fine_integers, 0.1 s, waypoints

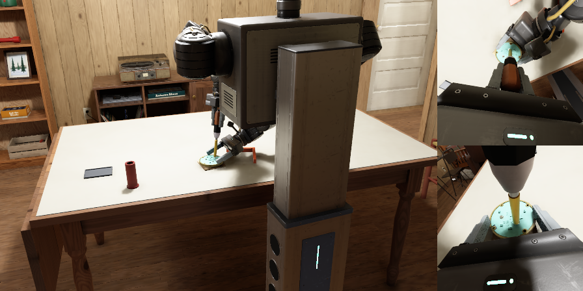R 530 69 796, -9 92 -38, 100 9 0, 91. L 556 40 934, -10 16 -98, -84 -54 1, 29. Base. Camera -955 549 1509, 87 -29 -39, -33 -94 -3
53044,6950,79589,-14091,-15453,-9413,9063,55581,4009,93355,-26689,14663,2560,2881,0,0,0

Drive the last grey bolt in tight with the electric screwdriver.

53096,6962,79340,-14179,-15486,-9305,9063,55732,4081,92984,-26739,14717,2256,0,-32,0,1
